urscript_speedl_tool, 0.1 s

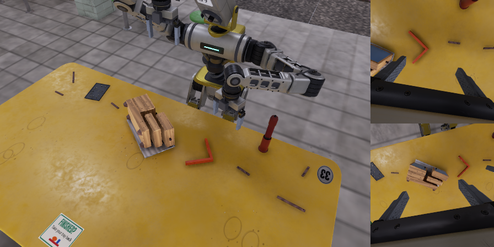R -84 503 936, 0 100 0, 88 0 -47, 110. L 168 730 711, 0 100 -1, 67 -1 -74, 110. Base. Camera 1008, 0 73 68, 100 0 0

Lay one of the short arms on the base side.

speedl(in_tool([-0.005, -0.008, 0.010, 0.00, 0.00, 0.00]), a=5) # right
rq_move(0) # right
speedl(in_tool([0.000, 0.000, 0.000, 0.00, 0.00, 0.00]), a=5) # left
rq_move(0) # left
set_base([0.000, 0.000, 0.00])
